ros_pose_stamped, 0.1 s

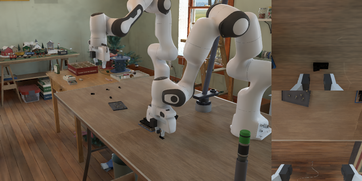R 585 -258 325, 0 0 -100, 0 100 0, 80. L 461 157 31, 0 0 -100, 0 100 0, 22. Camera 1202 1146 635, -50 -82 -30, -85 52 -2
right_pose: {position: {x: 0.5845, y: -0.2585, z: 0.3247}, orientation: {x: -0.002, y: 1.000, z: -0.002, w: 0.001}}
right_gripper: {position: 0.0800}
left_pose: {position: {x: 0.4607, y: 0.1574, z: 0.0307}, orientation: {x: 0.001, y: 1.000, z: 0.000, w: 0.001}}
left_gripper: {position: 0.0219}

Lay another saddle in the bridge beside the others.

right_pose: {position: {x: 0.5846, y: -0.2584, z: 0.3247}, orientation: {x: -0.001, y: 1.000, z: -0.002, w: 0.000}}
left_pose: {position: {x: 0.4596, y: 0.1564, z: 0.0242}, orientation: {x: 0.005, y: 1.000, z: -0.001, w: 0.001}}
